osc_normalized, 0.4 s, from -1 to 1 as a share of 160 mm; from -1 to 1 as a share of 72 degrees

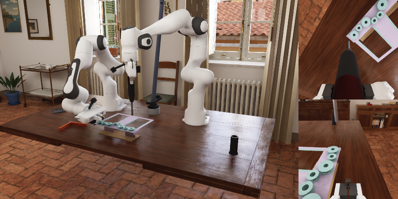R 588 -48 137, -2 98 -19, 100 1 -1, 2. L 550 145 372, -1 1 -100, -79 -62 0, 37. Camera 1797 917 669, -85 -45 -27, -46 89 -1

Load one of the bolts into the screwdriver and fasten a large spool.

[0.006, 0.034, 0.009, 0.000, 0.000, 0.000, 1.00, 0.126, -0.544, 0.028, 0.000, -0.004, -0.004, 0.31]
